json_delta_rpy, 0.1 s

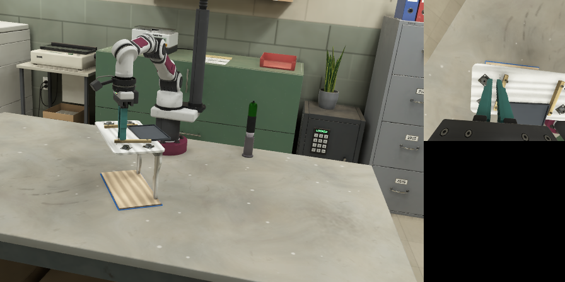R 538 5 225, 0 -1 -100, -81 -59 0, 9. Camera 1778 473 669, -94 -15 -32, -19 98 9

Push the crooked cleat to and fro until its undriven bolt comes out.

{"arm": {"position": {"x": 0.1, "y": 0.6, "z": -0.1}, "grip": 0.60}}
